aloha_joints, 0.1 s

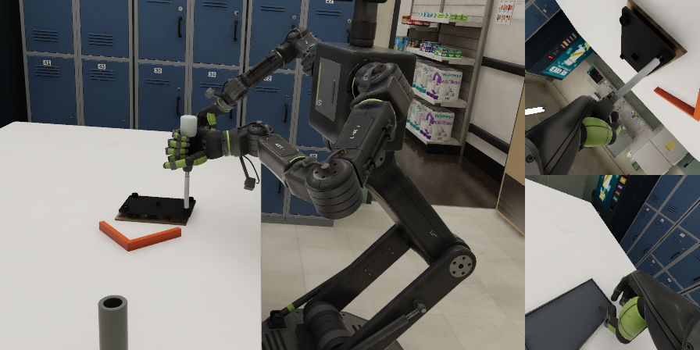R joints 32 102 -65 117 32 -49 112, 361 -535 41, 17 6 -98, 55 -83 4, 0, tips 17 36 106, 19 59 108, 7 44 74, -10 40 66, -21 39 59. L joints 49 46 -74 129 -21 -71 -14, 520 164 170, 86 51 -5, -49 85 17, 0, tips 35 -63 103, 20 -37 69, 6 -36 69, -9 -31 66, -21 -29 64. Torso joints 349. Base. Camera 553 1269 507, -22 -92 -31, -98 21 7
[0.853, 0.808, -1.293, 2.245, -0.359, -1.248, -0.244, 0.00, 0.035, -0.063, 0.103, 0.020, -0.037, 0.069, 0.006, -0.036, 0.069, -0.009, -0.031, 0.066, -0.021, -0.029, 0.064, 0.550, 1.772, -1.134, 2.050, 0.560, -0.858, 1.963, 0.00, 0.017, 0.036, 0.106, 0.019, 0.059, 0.108, 0.007, 0.044, 0.074, -0.010, 0.040, 0.066, -0.021, 0.039, 0.059, 0.349, 0.000, 0.000, 0.000]

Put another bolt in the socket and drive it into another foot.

[0.857, 0.806, -1.289, 2.240, -0.348, -1.245, -0.245, 0.00, 0.035, -0.064, 0.102, 0.021, -0.044, 0.058, 0.006, -0.045, 0.056, -0.011, -0.042, 0.051, -0.023, -0.040, 0.047, 0.550, 1.772, -1.135, 2.050, 0.560, -0.857, 1.964, 0.01, 0.017, 0.036, 0.106, 0.018, 0.059, 0.108, 0.006, 0.043, 0.074, -0.010, 0.040, 0.066, -0.021, 0.040, 0.059, 0.349, 0.000, 0.000, 0.000]
